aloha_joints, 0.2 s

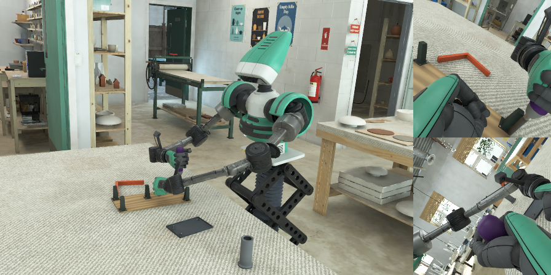R joints 45 24 -44 72 137 -84 1, 417 9 185, -85 50 13, 51 86 2, 0, tips 35 63 103, 19 35 71, 5 36 68, -9 33 63, -22 32 60. L joints 69 24 -78 50 141 -64 -28, 535 9 57, -62 -60 -51, -70 71 1, 0, tips 21 -44 81, 17 -47 124, 6 -43 74, -10 -40 66, -22 -39 60. Torso joints 228. Base. Camera 1165 1436 686, -48 -84 -25, -88 48 5
[1.198, 0.426, -1.356, 0.864, 2.464, -1.115, -0.485, 0.00, 0.021, -0.044, 0.081, 0.017, -0.047, 0.124, 0.006, -0.043, 0.074, -0.010, -0.040, 0.066, -0.022, -0.039, 0.060, 0.780, 0.412, -0.765, 1.261, 2.390, -1.459, 0.017, 0.00, 0.035, 0.063, 0.103, 0.019, 0.035, 0.071, 0.005, 0.036, 0.068, -0.009, 0.033, 0.063, -0.022, 0.032, 0.060, 0.228, 0.000, 0.000, 0.000]

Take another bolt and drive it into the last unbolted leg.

[1.199, 0.423, -1.356, 0.860, 2.464, -1.116, -0.486, 0.00, 0.021, -0.044, 0.081, 0.017, -0.048, 0.125, 0.006, -0.043, 0.074, -0.010, -0.040, 0.066, -0.022, -0.039, 0.060, 0.782, 0.411, -0.766, 1.253, 2.388, -1.462, 0.013, 0.00, 0.034, 0.065, 0.102, 0.022, 0.045, 0.055, 0.006, 0.045, 0.056, -0.010, 0.044, 0.055, -0.021, 0.041, 0.050, 0.228, 0.000, 0.000, 0.000]
